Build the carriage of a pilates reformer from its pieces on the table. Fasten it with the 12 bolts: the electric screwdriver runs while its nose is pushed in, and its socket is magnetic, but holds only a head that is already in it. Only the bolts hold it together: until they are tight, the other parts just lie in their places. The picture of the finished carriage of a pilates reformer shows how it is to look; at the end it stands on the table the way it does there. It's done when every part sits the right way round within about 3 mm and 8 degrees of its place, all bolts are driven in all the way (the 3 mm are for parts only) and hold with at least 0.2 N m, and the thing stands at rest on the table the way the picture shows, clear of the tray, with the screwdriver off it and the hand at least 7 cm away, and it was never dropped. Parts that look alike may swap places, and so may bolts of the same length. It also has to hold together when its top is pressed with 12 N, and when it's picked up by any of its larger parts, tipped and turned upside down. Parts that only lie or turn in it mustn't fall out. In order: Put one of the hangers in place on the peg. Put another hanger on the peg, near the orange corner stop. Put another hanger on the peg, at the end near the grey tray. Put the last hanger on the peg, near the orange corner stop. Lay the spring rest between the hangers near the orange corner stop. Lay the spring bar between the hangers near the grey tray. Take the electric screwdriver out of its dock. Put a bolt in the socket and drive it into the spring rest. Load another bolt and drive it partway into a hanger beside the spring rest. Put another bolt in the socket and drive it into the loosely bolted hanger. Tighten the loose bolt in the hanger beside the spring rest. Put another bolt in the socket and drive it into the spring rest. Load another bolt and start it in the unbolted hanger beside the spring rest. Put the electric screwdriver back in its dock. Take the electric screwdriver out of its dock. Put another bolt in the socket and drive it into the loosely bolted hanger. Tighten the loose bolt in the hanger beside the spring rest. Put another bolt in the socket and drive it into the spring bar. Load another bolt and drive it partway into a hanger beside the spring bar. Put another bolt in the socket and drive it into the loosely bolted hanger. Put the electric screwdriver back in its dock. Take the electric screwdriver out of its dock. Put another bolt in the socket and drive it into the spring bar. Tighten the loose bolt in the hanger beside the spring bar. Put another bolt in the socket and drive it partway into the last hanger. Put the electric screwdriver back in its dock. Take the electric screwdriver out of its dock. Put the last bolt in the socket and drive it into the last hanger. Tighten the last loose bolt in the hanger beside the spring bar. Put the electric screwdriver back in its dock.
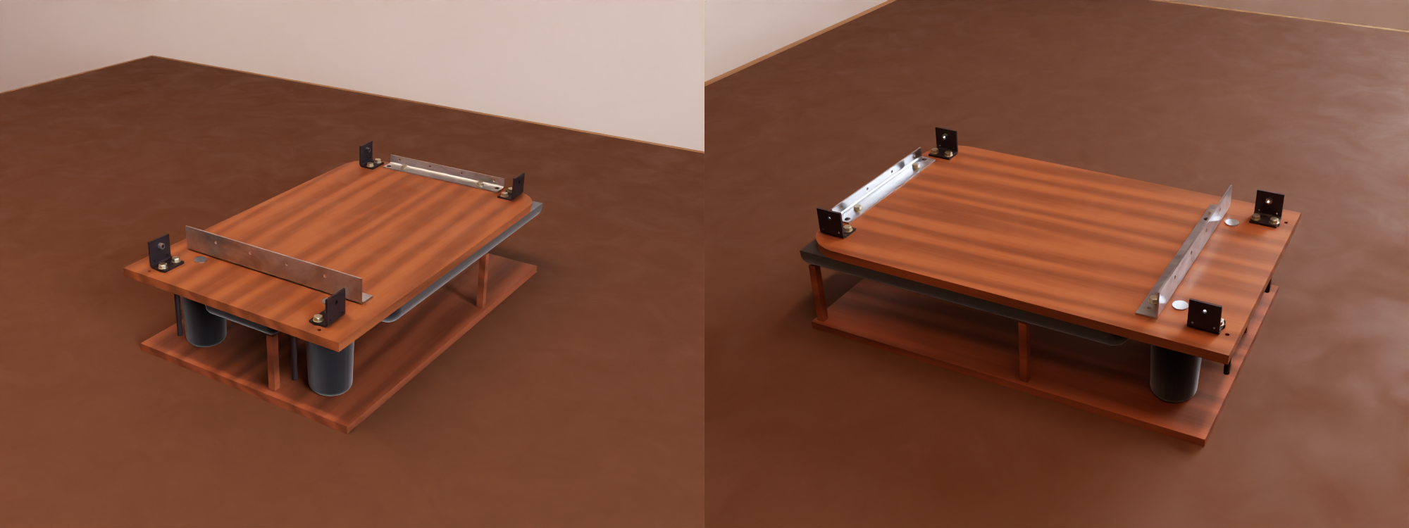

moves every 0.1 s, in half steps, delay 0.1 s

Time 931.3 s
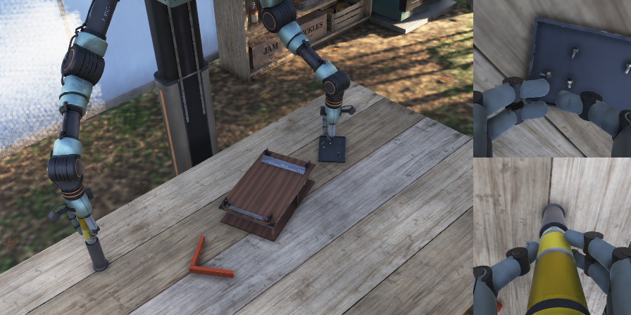C539 R371777515500600499426501567023t500480645i512519646m488522646e374685588 L558808651492599507499507400006t500512629i512489631m488489631e517708698

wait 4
R501496503t500518493i500486495m500485495
Rt500505498i500496499m500495499
Rt500499500i500501500m500501500
Rt500498500i500502500m500502500
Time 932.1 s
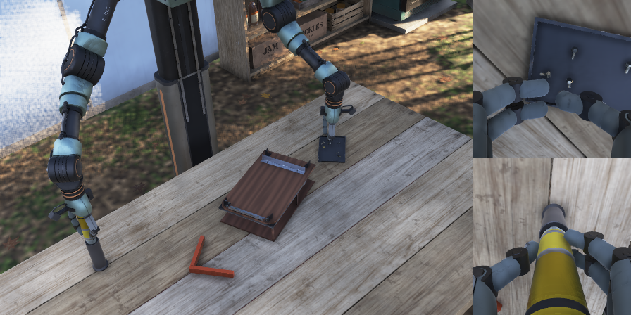C539 R371777515500600499426501567025t500479645i512520646m488523647e374685588 L558808651492599507499507400006t500512629i512489631m488489631e517708698

Rt500497500i500503500m500503500
Rt500496500i500505500m500504500
Rt500489500i500512500m500510499
Ri500511500m500508500
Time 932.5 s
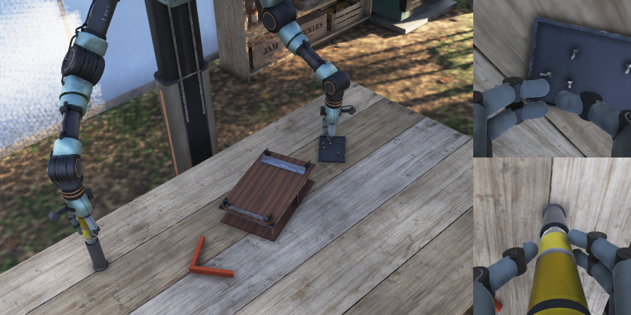C539 R371777515501600499426501567034t500475645i512525646m488527647e374685588 L558808651492599507499507400006t500512629i512489631m488489631e517708698

Ri500506500m500505500
Rm500501500
Rt500499501
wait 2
R500492506
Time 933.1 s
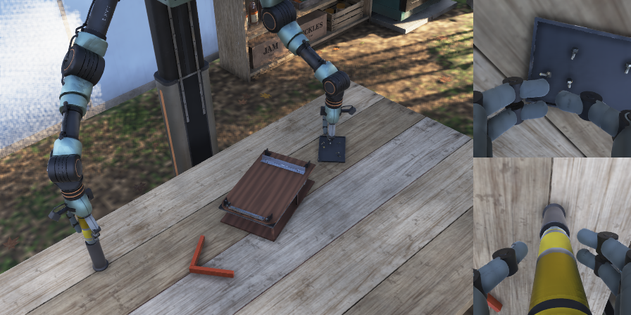C539 R371777515501600499426501567050t500466646i512533646m488533647e374685588 L558808651492599507499507400006t500512629i512489631m488489631e517708698

R499488508
R500490506
R500494504
R501496503500500500500
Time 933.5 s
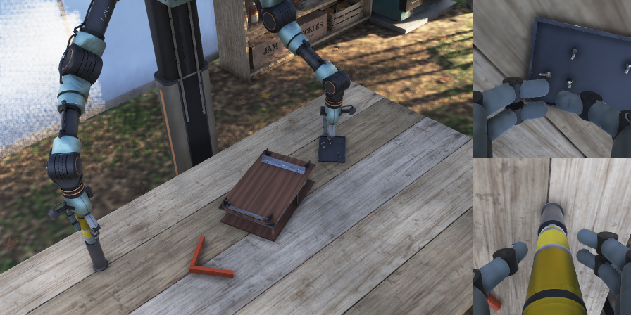C539 R371776516500600499426501567050t500466646i512533646m488533647e372685589 L558808651492599507499506400006t500512629i512489631m488489631e517708698

hold
hold
hold
hold
